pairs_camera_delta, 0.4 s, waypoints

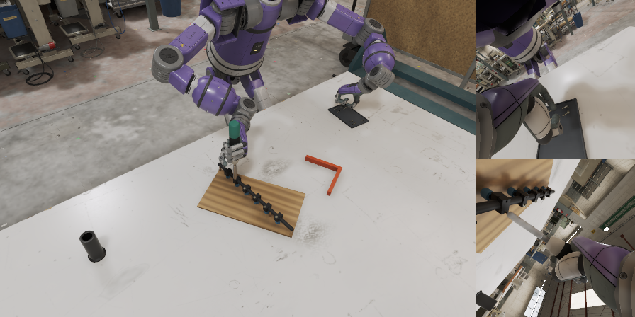R -61 1 956, -77 47 -44, 64 54 -55, 0, tips 35 64 103, 20 37 69, 6 36 68, -9 34 62. L 453 -221 1409, -2 71 70, 76 47 -45, 2, tips 18 -35 107, 18 -60 108, 7 -43 75, -10 -40 66. Base. Camera 1596, 1 -72 -69

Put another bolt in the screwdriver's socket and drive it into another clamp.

R: position x=-1 y=+4 z=+4 rotation rx=+0.1 ry=-0.3 rz=+0.3 thumb thumb_x=-1 thumb_y=+1 thumb_z=-1 index index_x=+1 index_y=+9 index_z=-12 middle middle_x=+0 middle_y=+7 middle_z=-10 ring ring_x=-1 ring_y=+10 ring_z=-9 | L: position x=+0 y=+0 z=+0 rotation rx=-0.1 ry=-0.1 rz=-0.1 index index_x=+0 index_y=+1 index_z=+0 middle middle_x=+0 middle_y=+0 middle_z=+0 ring ring_x=+0 ring_y=+0 ring_z=-1 | base forward=+0 left=+0 turn_left=+0.0
